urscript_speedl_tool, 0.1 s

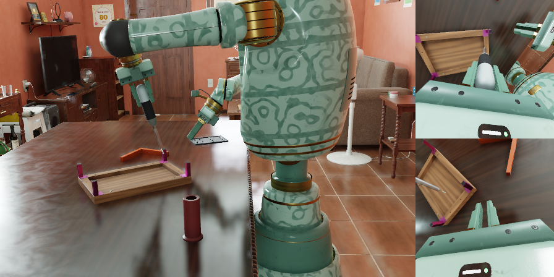R -71 385 1497, -62 77 -14, 7 22 97, 12. L -207 225 1350, 24 96 13, 94 -26 20, 32. Base. Camera 483, -1 26 97, 100 3 0

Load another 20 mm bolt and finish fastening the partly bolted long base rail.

speedl(in_tool([0.004, 0.213, -0.030, -0.45, -0.35, 0.87]), a=5) # right
rq_move(228) # right
speedl(in_tool([0.110, 0.025, 0.020, 0.43, -0.14, 0.44]), a=5) # left
rq_move(204) # left
set_base([0.000, 0.000, 0.00])
